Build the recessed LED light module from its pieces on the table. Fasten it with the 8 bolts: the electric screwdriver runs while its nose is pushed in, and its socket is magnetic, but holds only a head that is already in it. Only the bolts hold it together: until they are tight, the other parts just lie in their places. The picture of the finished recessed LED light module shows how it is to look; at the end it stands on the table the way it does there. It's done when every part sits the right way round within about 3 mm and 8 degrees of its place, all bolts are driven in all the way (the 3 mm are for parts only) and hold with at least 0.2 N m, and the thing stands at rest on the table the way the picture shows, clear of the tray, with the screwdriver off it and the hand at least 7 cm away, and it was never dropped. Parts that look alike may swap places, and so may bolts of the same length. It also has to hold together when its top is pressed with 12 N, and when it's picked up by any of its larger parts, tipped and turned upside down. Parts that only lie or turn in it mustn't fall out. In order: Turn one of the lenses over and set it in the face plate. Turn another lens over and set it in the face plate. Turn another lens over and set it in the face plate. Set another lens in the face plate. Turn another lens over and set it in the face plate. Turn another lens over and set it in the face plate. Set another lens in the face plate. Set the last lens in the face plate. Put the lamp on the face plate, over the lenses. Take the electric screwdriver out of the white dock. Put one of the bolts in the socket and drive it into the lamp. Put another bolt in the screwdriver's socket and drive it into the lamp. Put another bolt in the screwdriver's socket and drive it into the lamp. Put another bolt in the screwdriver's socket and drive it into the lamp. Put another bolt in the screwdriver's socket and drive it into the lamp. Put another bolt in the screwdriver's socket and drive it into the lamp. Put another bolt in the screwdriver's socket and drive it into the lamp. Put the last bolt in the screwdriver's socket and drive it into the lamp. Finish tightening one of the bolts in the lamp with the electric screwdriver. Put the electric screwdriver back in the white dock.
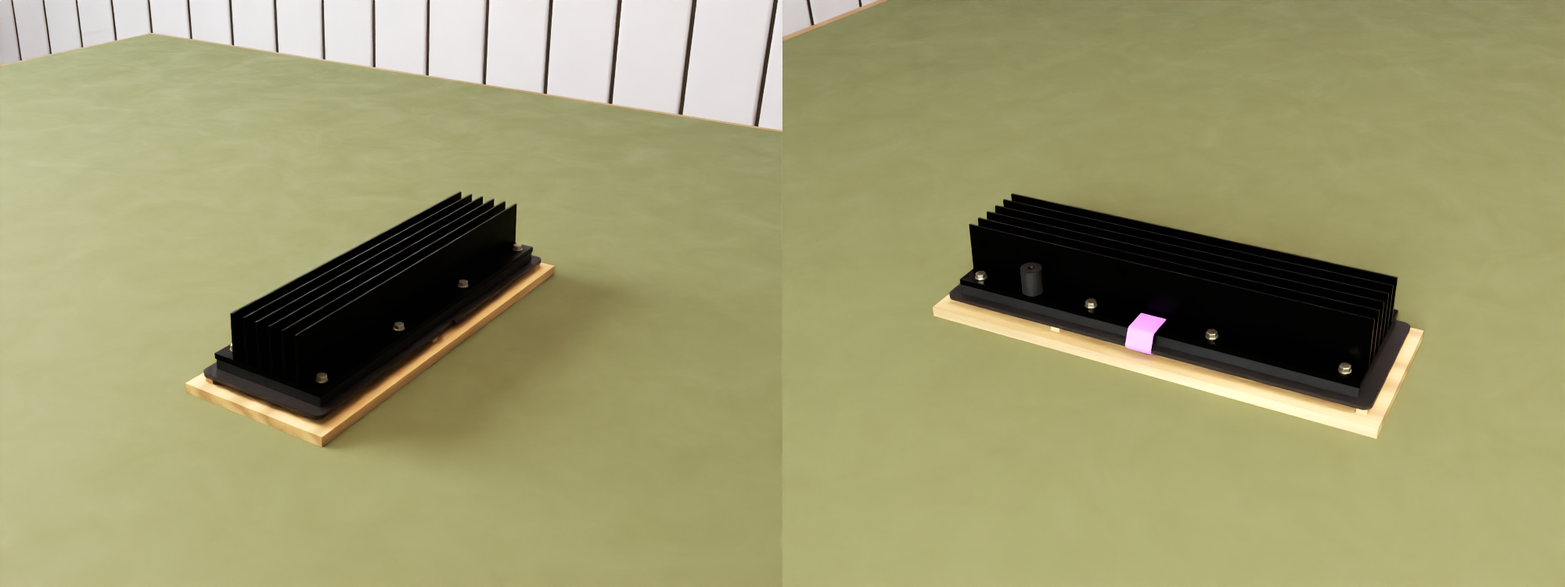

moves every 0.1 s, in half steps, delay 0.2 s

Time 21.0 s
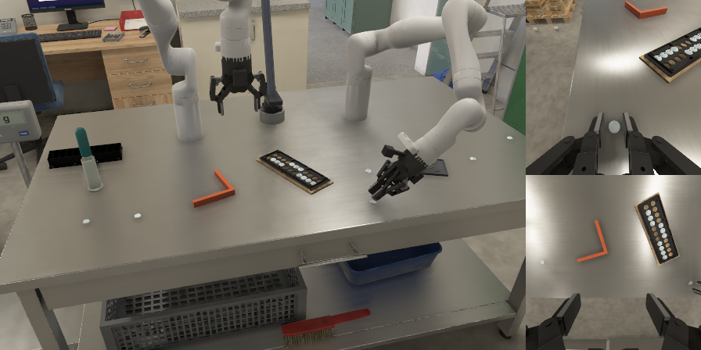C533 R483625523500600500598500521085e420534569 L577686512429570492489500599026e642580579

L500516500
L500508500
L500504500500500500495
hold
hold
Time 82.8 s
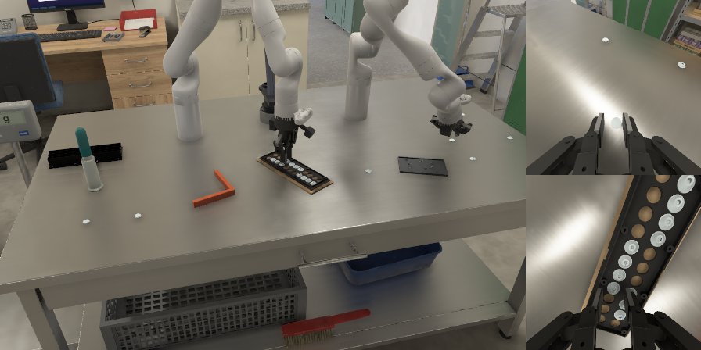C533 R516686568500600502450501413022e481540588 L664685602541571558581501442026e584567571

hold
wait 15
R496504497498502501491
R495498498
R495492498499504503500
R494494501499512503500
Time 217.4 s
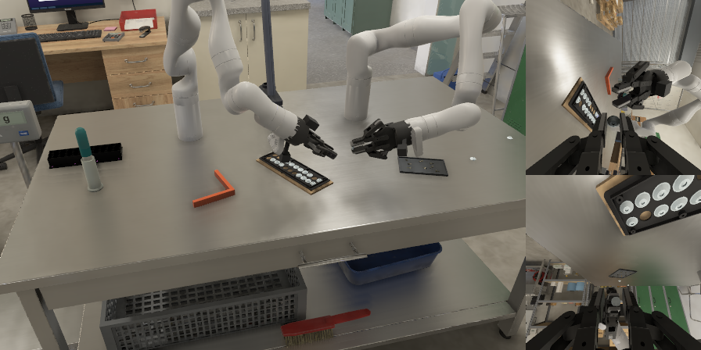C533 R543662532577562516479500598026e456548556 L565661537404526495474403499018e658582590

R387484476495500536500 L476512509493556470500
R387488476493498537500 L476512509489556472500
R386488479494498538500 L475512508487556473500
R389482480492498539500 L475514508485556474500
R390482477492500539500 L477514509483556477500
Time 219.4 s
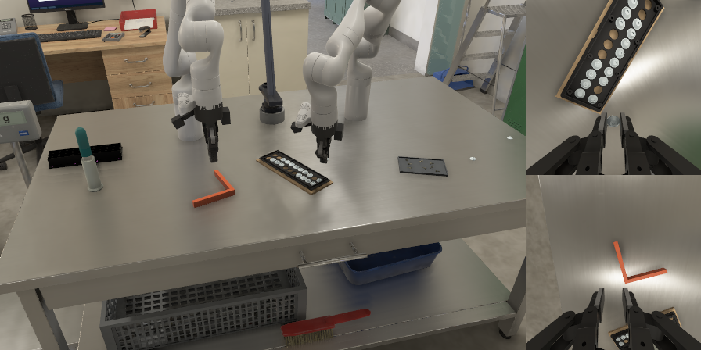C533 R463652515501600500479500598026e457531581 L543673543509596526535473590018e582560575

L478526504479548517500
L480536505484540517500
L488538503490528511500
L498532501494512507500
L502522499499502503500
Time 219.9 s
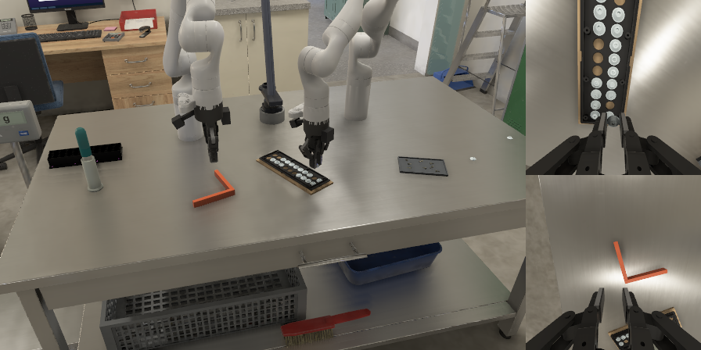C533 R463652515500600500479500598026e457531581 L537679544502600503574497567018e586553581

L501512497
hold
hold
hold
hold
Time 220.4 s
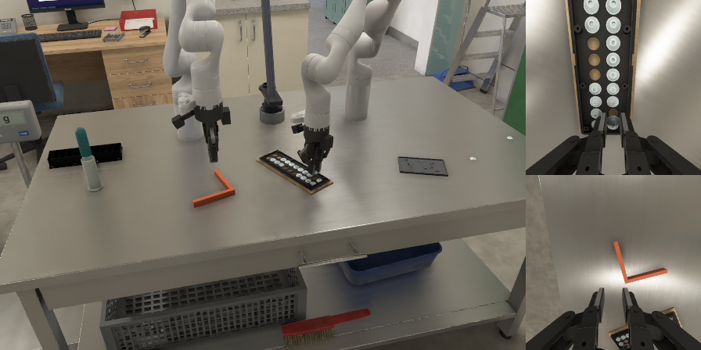C533 R463652515500600500479501598026e457531582 L537684543499600501577500563018e587555579

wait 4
L500504500
L499512498
L500518500
L499518498
L499512498
L500506500
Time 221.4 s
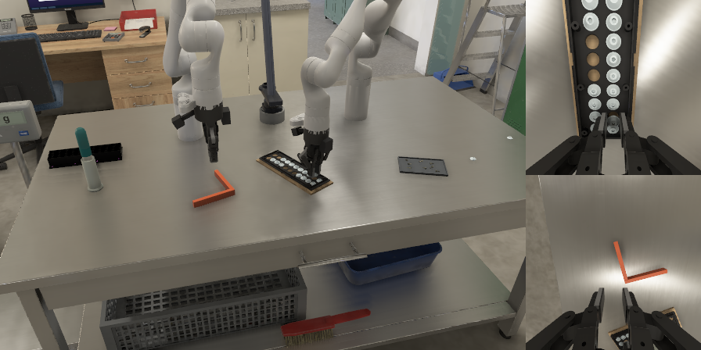C533 R463652515500600500479501598026e457531582 L537687543499600501577500563018e586556578

hold
hold
hold
L500500500500500500514
L500500500500500500503
hold
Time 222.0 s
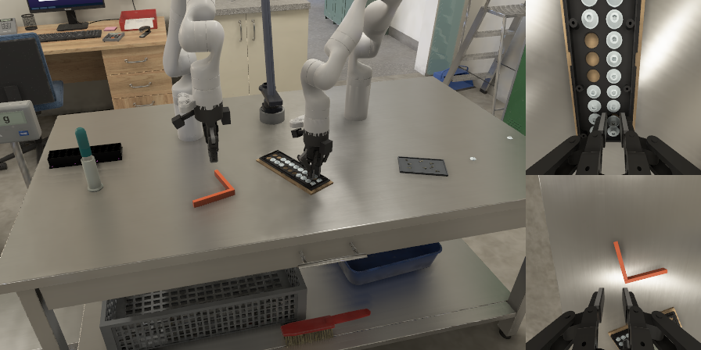C533 R463652515500600500479501598026e457531582 L537688543499600501577500563018e586557578

hold
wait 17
L500500500
L500496500
L502492499500500500496
L506490493
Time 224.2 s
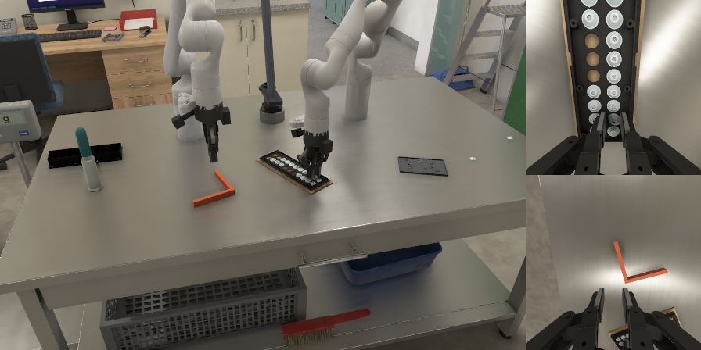C533 R463652515500600500479501598026e457531582 L537688543499600501577500563021e586557578

L510492489
L508496489
L506500493
L503506496
L502508499
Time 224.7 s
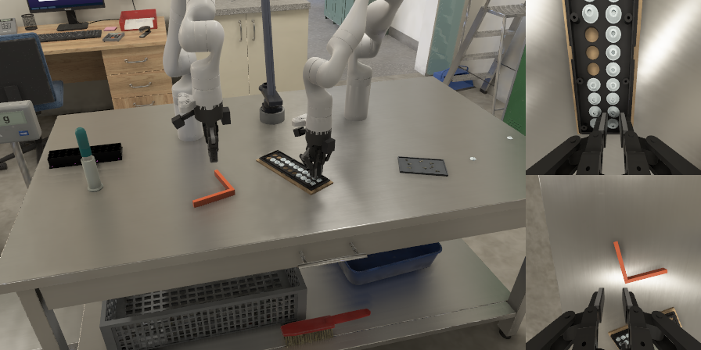C533 R463652515500600500479501598026e457531582 L538686541499600501577500563017e587556578

L498510501
L498510501
L500510500
L500506500
L500504500
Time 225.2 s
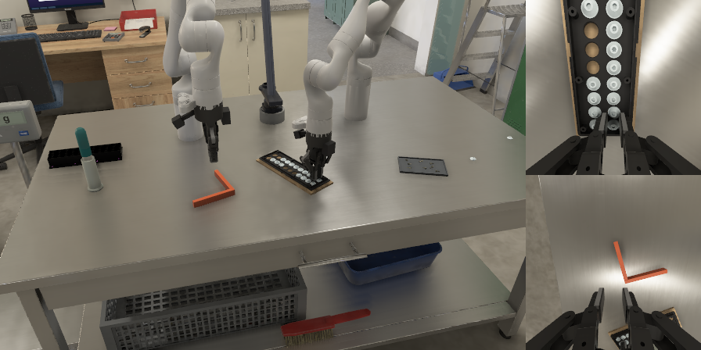C533 R463652515500600500479501598026e457531582 L538688541499600501577500564017e587558577

L499504498
hold
L497502499
L497496499
L498488501500500500505
L496478506
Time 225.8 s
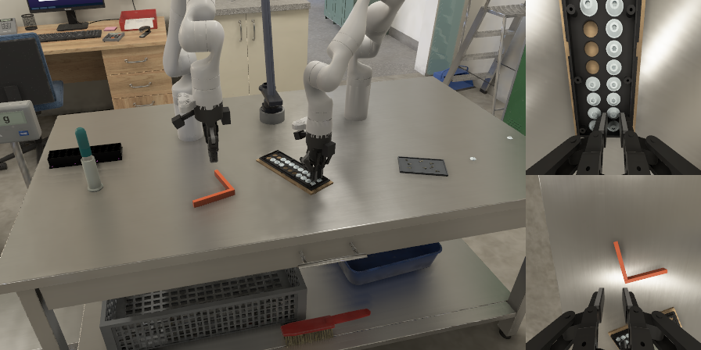C533 R463652515500600500479501598026e457531582 L538688541499600501577500563017e587558577

L494476510
L493484512
L493490508
hold
L498498501
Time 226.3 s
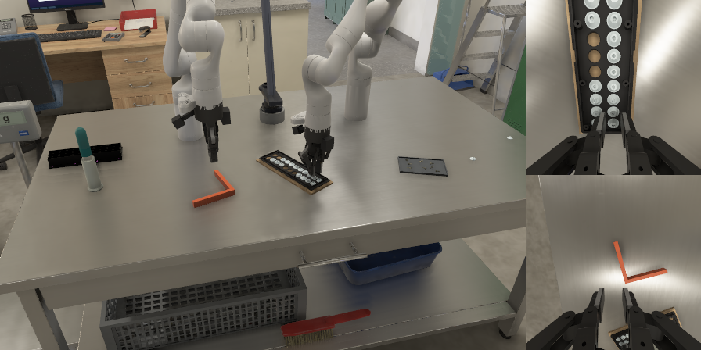C533 R463652515500600500479501598026e457531582 L537684543499600501577500563022e587555579

hold
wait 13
L500490500
L503480501
L526470503498490501500
L558472510500480500500
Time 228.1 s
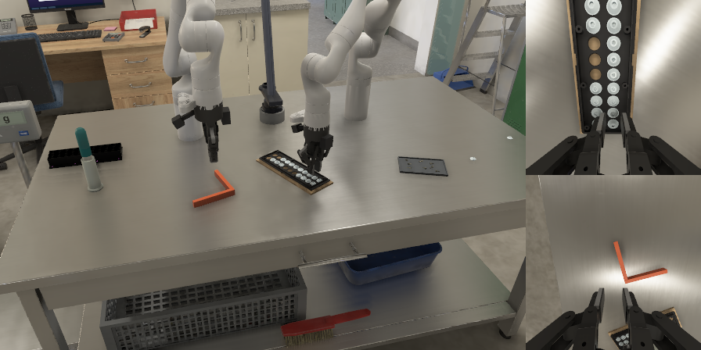C533 R463652515500600500479501598026e457531582 L537683543499600501577500563022e587554579

L587478516500472500500
R500500500 L597484522500468500505
L603492522500464500500
L602496520500464500500
L604500524502464499500
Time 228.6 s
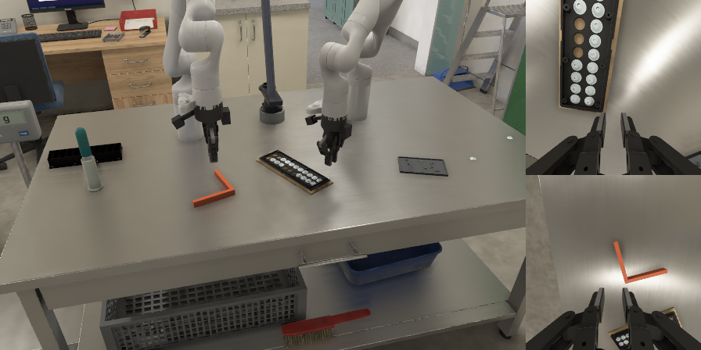C533 R463652515501600500479501598026e457531581 L555677547499600500562501578022e599544590

L604498524502464499500
L606498523500464500500
L607500520500466500500
L604498519500466500500
L604502524501464502500
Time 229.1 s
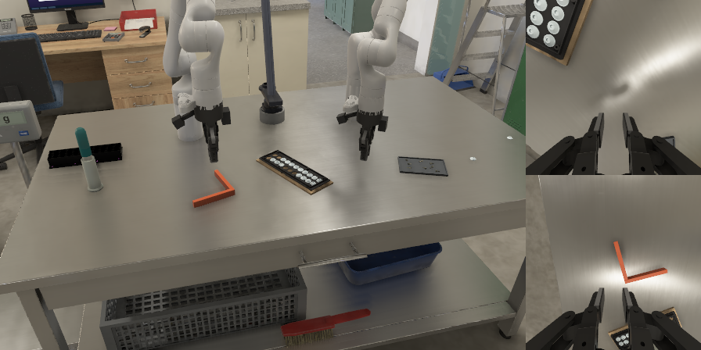C533 R463652515501600500479501598026e457531581 L580676552499600500536500593027e609539598

L602502524500464500500
L604508524502464499500
L602506523500466500500
L604504524500464500500
L602502520500464500500
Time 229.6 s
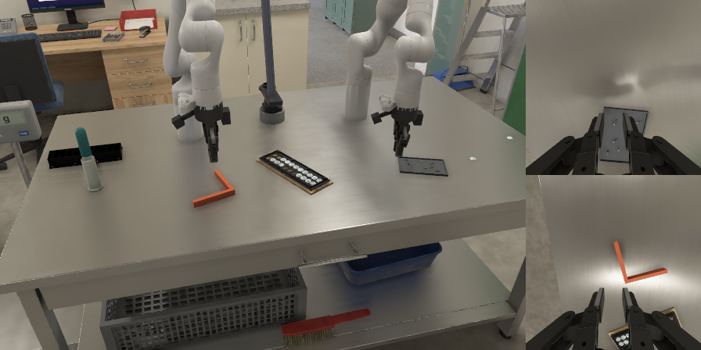C533 R463652515501600500479501598026e457531582 L609677558499600500501500600027e623537609

L603500517500464500500
L603502522500466500500
L605502525502466499500
L606504527502464499500
L604506528500464500500
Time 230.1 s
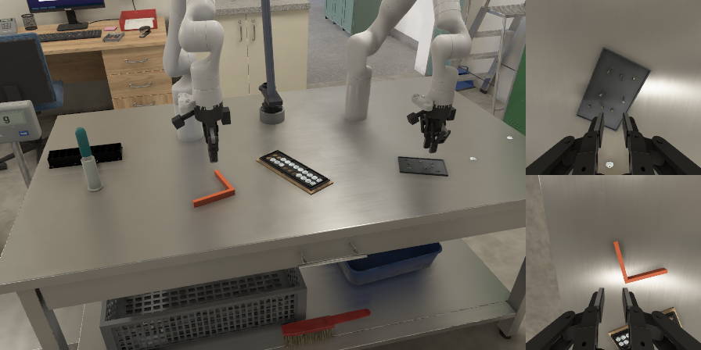C533 R463652515501600500479501598026e457531582 L637678564499600499470500595027e633538616

L605508525500464500500
L602512523500466500500
L593518518499468498500
L582524514499472498500
L551528509500484500500
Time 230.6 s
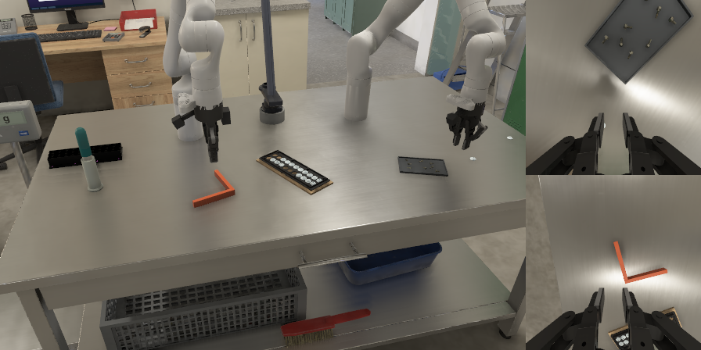C533 R463652515501600500479501598026e457531582 L664680571499600500441500581027e644542620

L522526505
L499518498
L499506498
hold
hold
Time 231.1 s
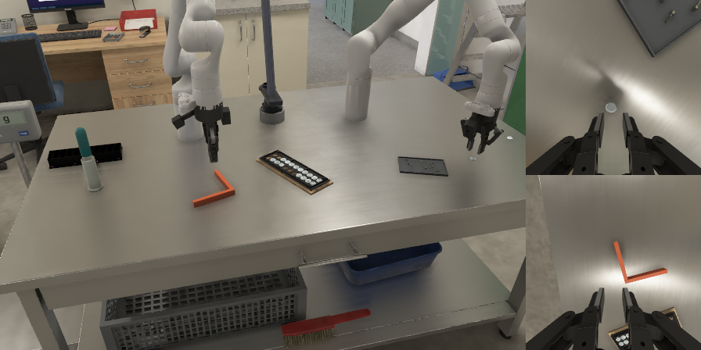C533 R463652515500600500479501598026e457531582 L673685572499600500433500574027e649546618

hold
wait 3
L500502500
L502508499
L504516500
L506524499
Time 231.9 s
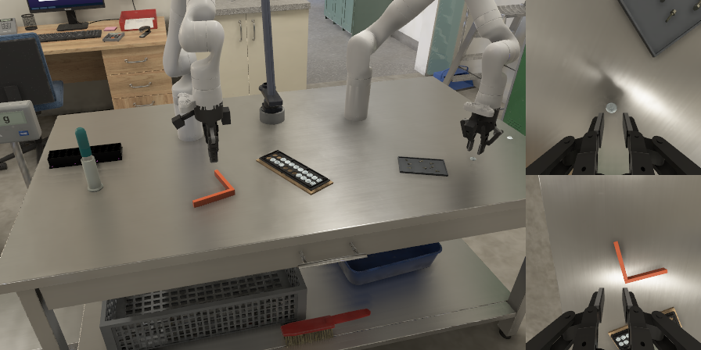C533 R463652515500600500479501598026e457531582 L673686572499600499433500574027e649546618

L506528499499498498500
L503526501
L500516500
L500506500
L500504500500502500494
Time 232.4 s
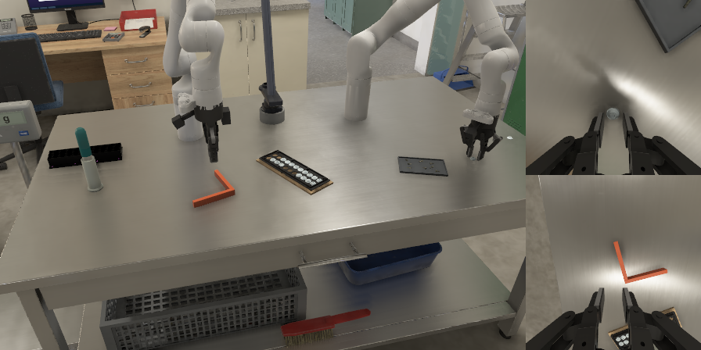C533 R463652515500600500479501598026e457531582 L674692572500600499432500574027e651550616

hold
hold
L500504500500500500505
hold
hold
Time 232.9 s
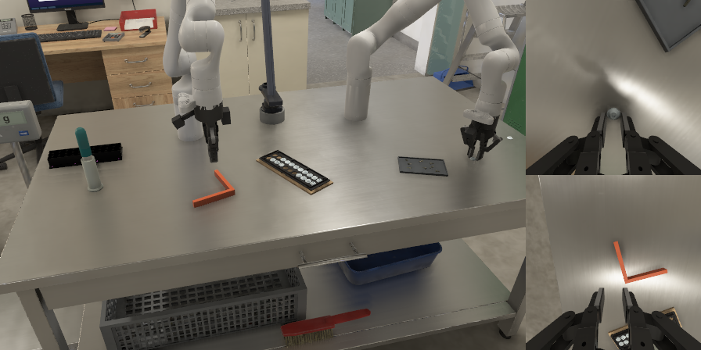C533 R463652515500600500479501598026e457531582 L674692572500600499433500574021e652550616

L498504501500498500497
hold
L498504501500500500493
hold
hold
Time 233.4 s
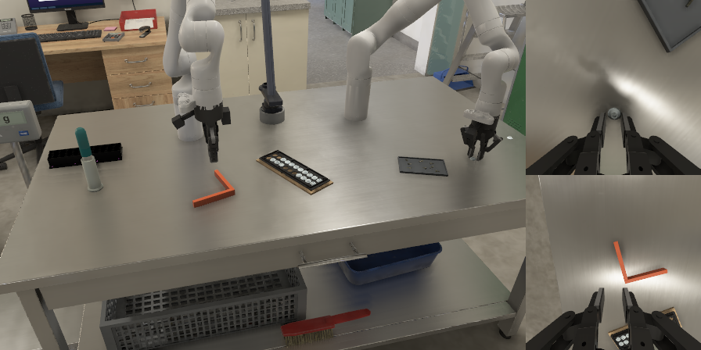C533 R463652515500600500479501598026e457531582 L674692572500600499433500574021e651550616

hold
hold
L500504500500500500495
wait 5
L498496501
L498484501
L479470501500508500500
L451462504500518500500
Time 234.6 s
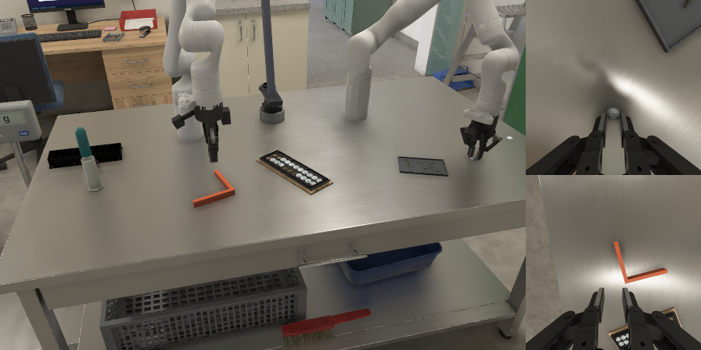C533 R463652515500600500479501598026e457531582 L674691572500600500433500574018e651549616

L418468506502528499500
L399480502501534497500
L390490501500536500500
L391494503500538500500
L393496504500538500500
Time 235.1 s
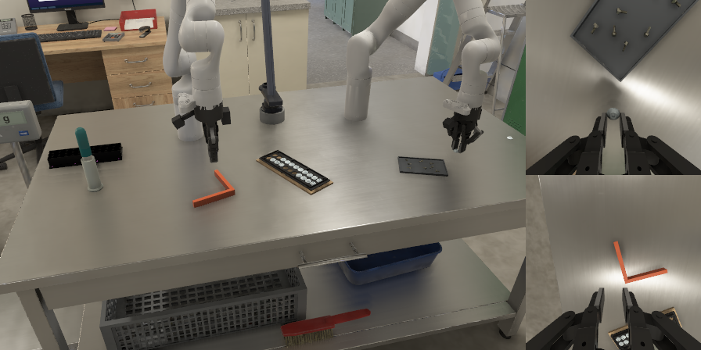C533 R463652515500600500479500598026e457531581 L656684573500600500450500587018e642542618

R500500500 L390498506501538502500
L388496507501538502500
L387492505500538500500
L386492503500536500500
L388492502501538502500
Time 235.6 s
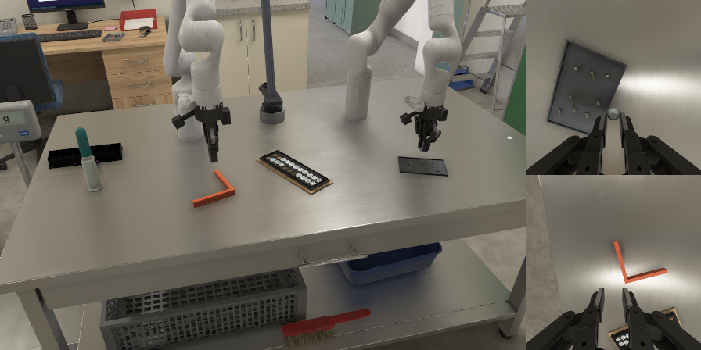C533 R463652515500600500479500598026e457531582 L627683574500600500483500599018e630536616

L389492504501538502500
L390492506500538500500
L385492506500538500500
L385490504501538502500
L386490499501538502500
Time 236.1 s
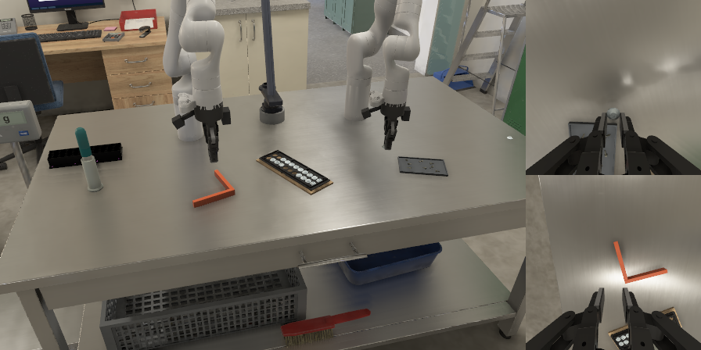C533 R463652515500600500479500598026e457531582 L598681575500600500517500598018e616533612

L393494498500538500500
L393496498500538500500
L392496501498538501500
L392494501499536503500
L393492504501538502500
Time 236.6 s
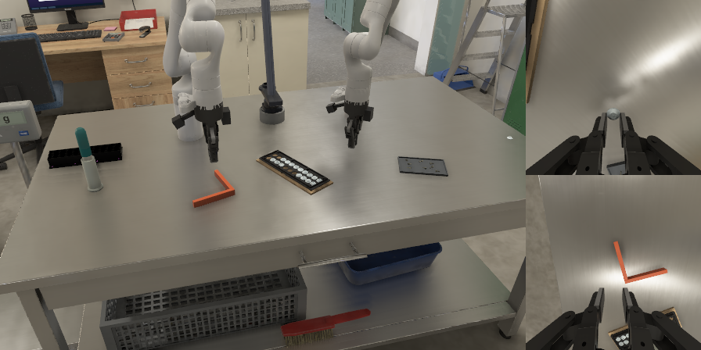C533 R463652515500600500479500598026e457531582 L569679575500600500550500587018e602533606

L394492502500538500500
L392496505500538500500
L390500506500538500500
L391500503500538500500
L392500501500536500500
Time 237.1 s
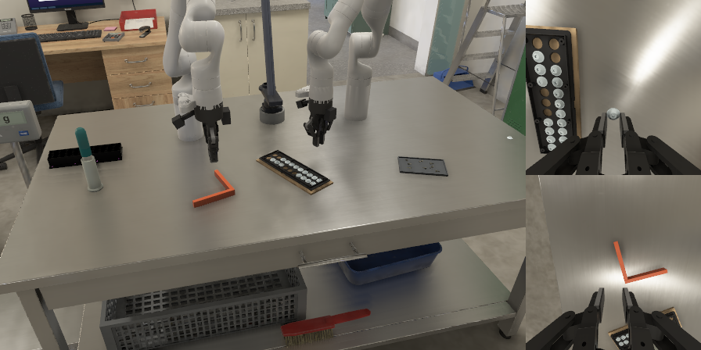C533 R463652515500600500479500598026e457531582 L540677576499600500576500564018e589537599

L394498500500536500500
L401508501498534501500
L412524502498530501500
L441534502500522500500
L474530501
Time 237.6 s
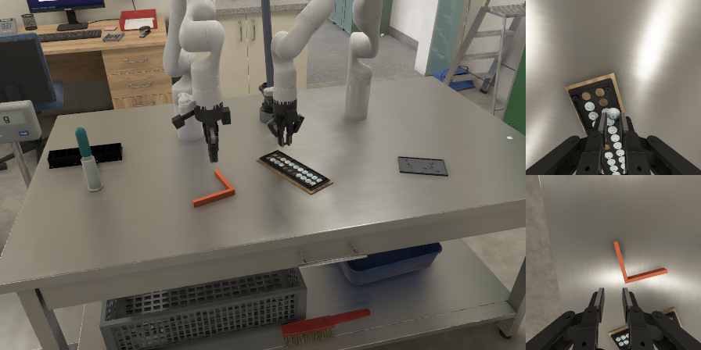C533 R463652515500600500479501598026e457531582 L511680577500600500594500534018e569548589

L496520500
L501510502
hold
L500500500
hold
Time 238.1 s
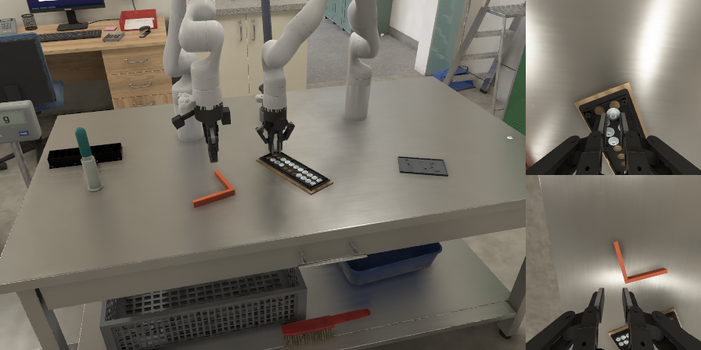C533 R463652515500600500479501598026e457531582 L507684577500600500595500530018e565551586

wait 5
L501502502
L504508503
L504516503
L502520504
L501518502
hold
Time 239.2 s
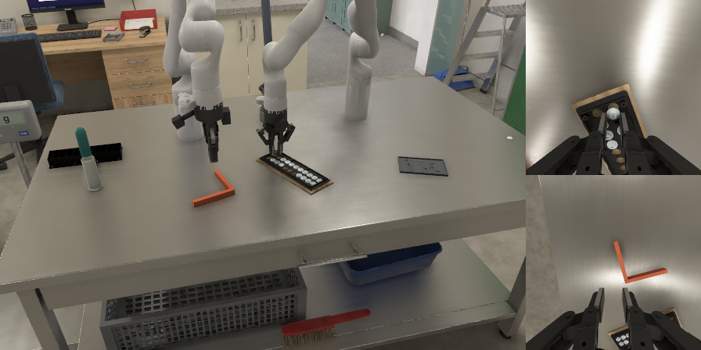C533 R463652515500600500479501598026e457531582 L508687578500600500595500530018e564553586

hold
hold
hold
L500500500500500500515
hold
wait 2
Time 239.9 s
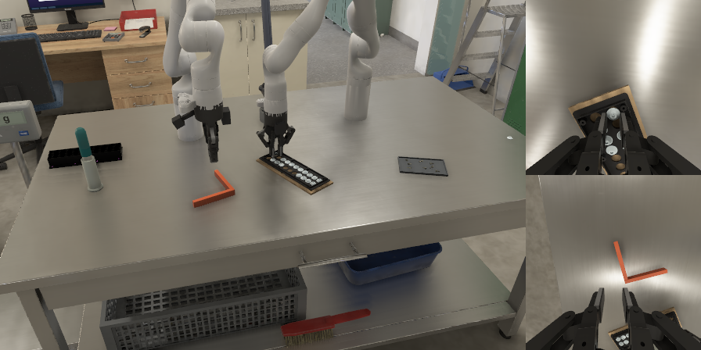C533 R463652515500600500479501598026e457531582 L508688578500600500595500530018e564553585

L501502502500500500487
hold
hold
hold
hold
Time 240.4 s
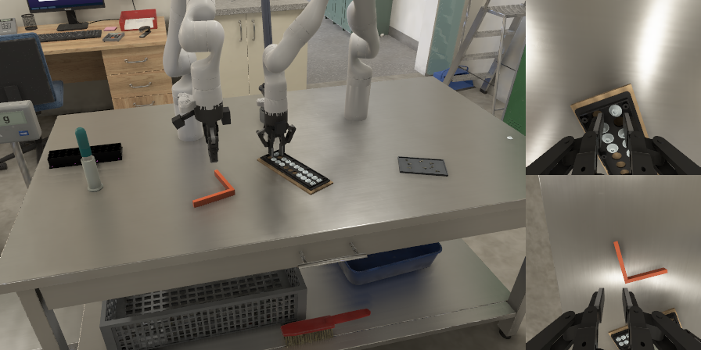C533 R463652515500600500479501598026e457531582 L508688578500600500595500530020e564553586

hold
hold
hold
hold
hold
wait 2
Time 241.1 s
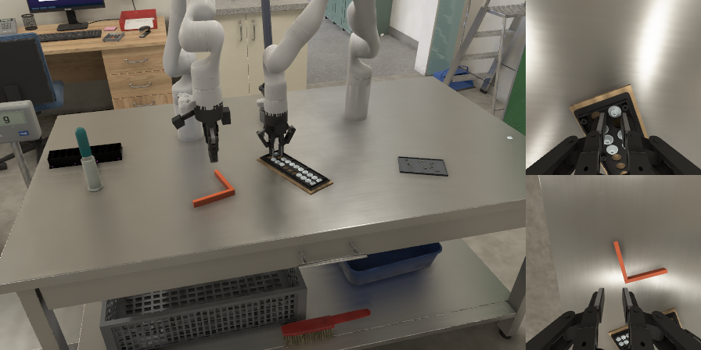C533 R463652515500600500479501598026e457531582 L508688578500600500595500530021e564553585

hold
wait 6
L500498500
L500496500
L500492500
L502490499500500500496
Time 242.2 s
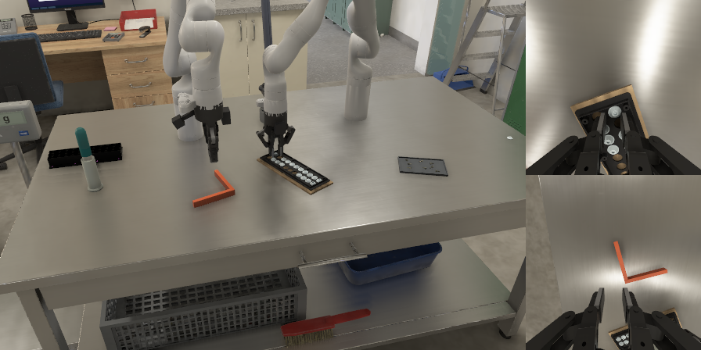C533 R463652515500600500479501598026e457531582 L508688578500600500595500530021e564553585

L503492501
L504496503502500499500
L502502504
L500506500
L500510500
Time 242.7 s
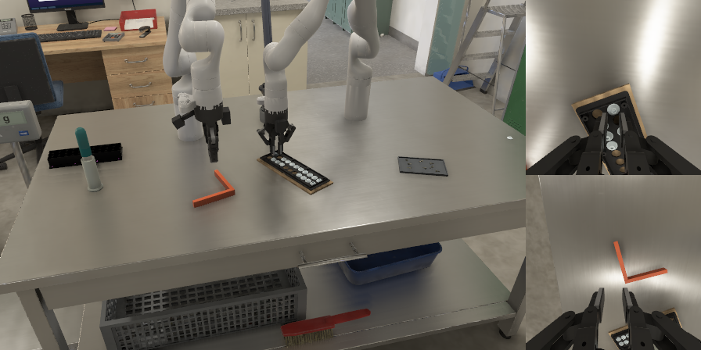C533 R463652515500600500479501598026e457531582 L508686578500600500595500530017e565552586

L500510500
L500510500
L500508500
hold
L500504500
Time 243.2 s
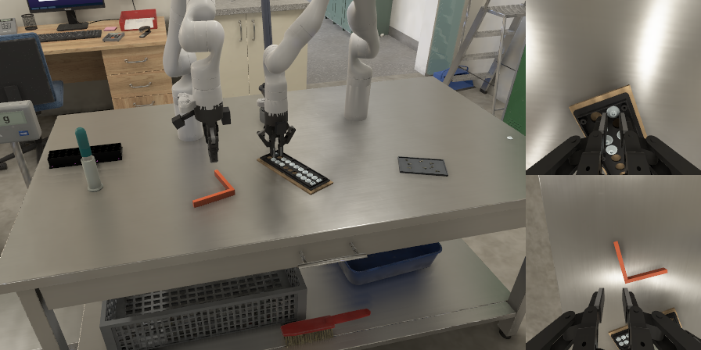C533 R463652515500600500479501598026e457531582 L508688578500600501595500530017e564553585

hold
L497502499
L497494499
L499484498500500500505
L498476496
L498474496
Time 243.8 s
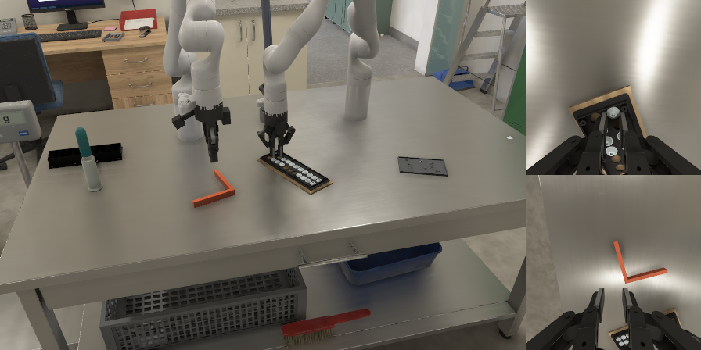C533 R463652515500600500479501598026e457531582 L508688578500600501595500530017e564553585

L498484501
L500492500
hold
L500500500498500501500
hold
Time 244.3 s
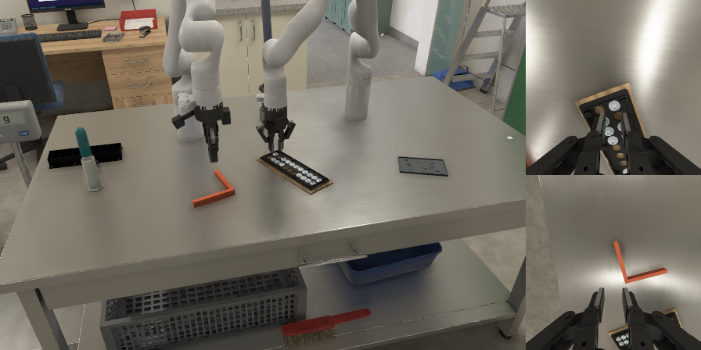C533 R463652515500600500479501598026e457531582 L508684578500600501595500530022e566551587

hold
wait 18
L500498500
L500486500
L504474500500498500500
L533468504500490500500
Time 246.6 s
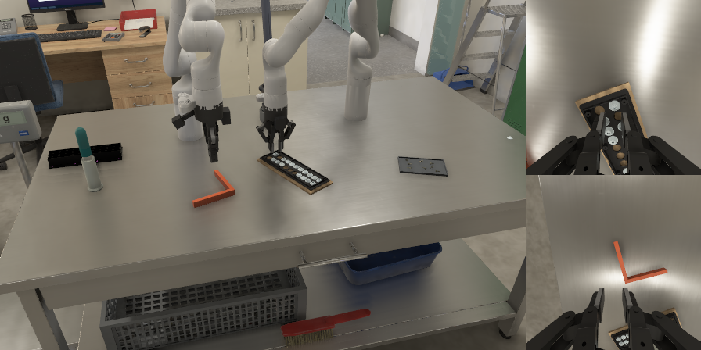C533 R463652515500600500479501598026e457531582 L508684578500600500595500530022e566551587

L567472510502480499500
L592480512500470500500
R500500500 L601490512500466500504
L609498510500464500500
L608498508501464502500
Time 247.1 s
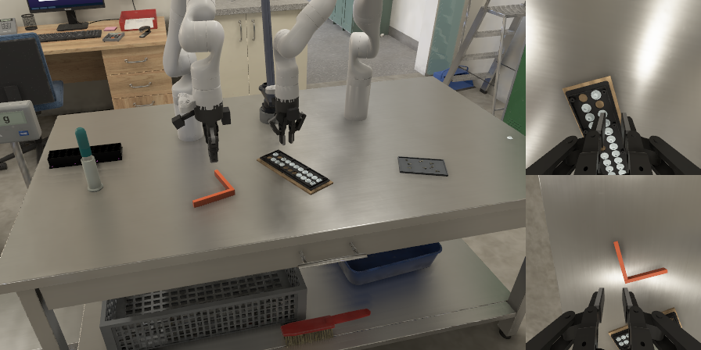C533 R463652515501600500479501598026e457531581 L522677580500600500589500545022e578540595

L606500509503464501500
L604502513502464499500
L605504516500464500500
L611502518500464500500
L611500520500464500500
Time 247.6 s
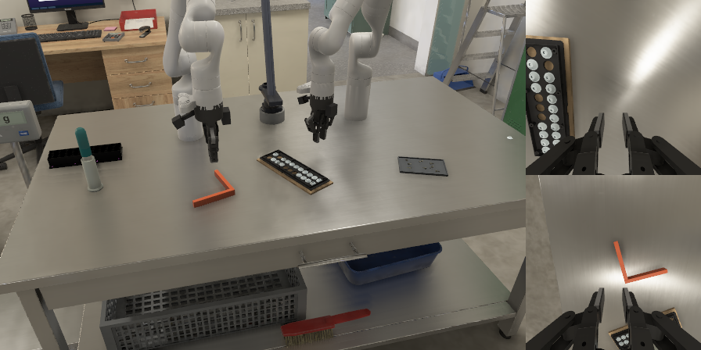C533 R463652515501600500479501598026e457531581 L550677583500600500570500572026e593533606

L610502521502466499500
L610504521502466499500
L611504518500464500500
L611502518500464500500
L611500518500464500500
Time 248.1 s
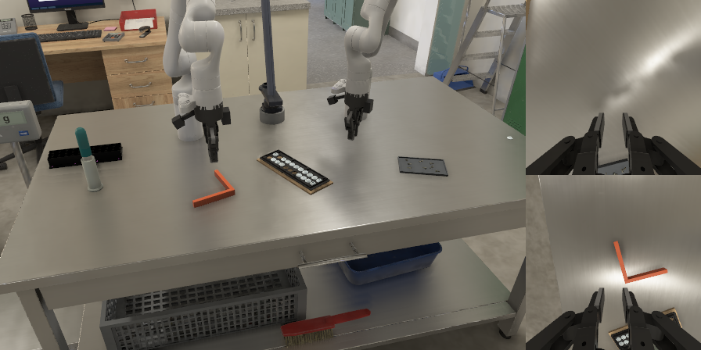C533 R463652515501600500479501598026e457531581 L576677587500600500546500589026e604529615

L608500517500464500500
L603500517500464500500
L604502515502464499500
L607502511501464497500
L610504508499464498500
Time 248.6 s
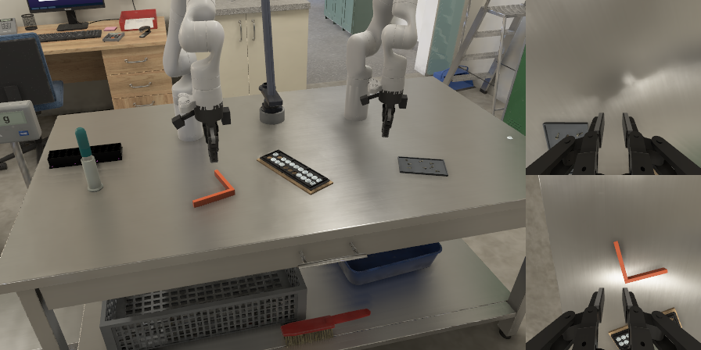C533 R463652515501600500479501598026e457531581 L607678593499600500512500599026e620527628

L613506508500466500500
L612502507500466500500
L609500510502464499500
L608498513501464497500
L606502518500464500500
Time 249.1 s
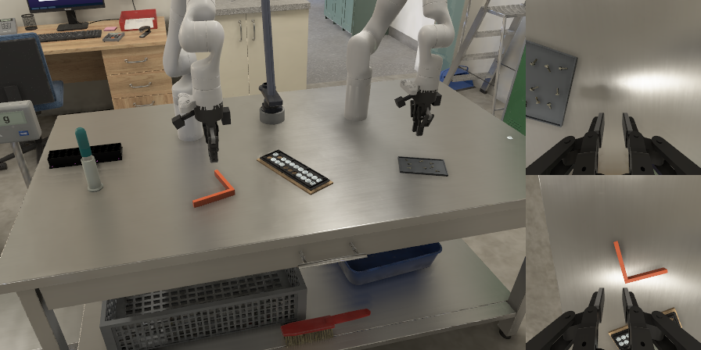C533 R463652515501600500479501598026e457531581 L636678595499600500480500598026e632530634

L607502520500464500500
L609500519500464500500
L606500518499464498500
L606500518500464500500
L606502518502466499500
